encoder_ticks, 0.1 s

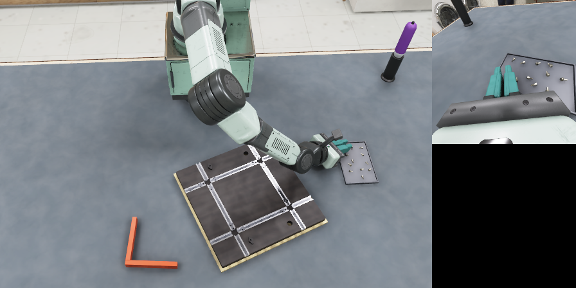R joints -1 88 41 96 46 29 28, 276 395 22, -43 80 -42, 88 48 0, 9. Camera 1001 -31 1071, -58 3 -81, 5 100 0
2032,3053,2513,3138,2567,2374,2363,9

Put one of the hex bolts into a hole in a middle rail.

2032,3053,2513,3138,2567,2374,2364,12
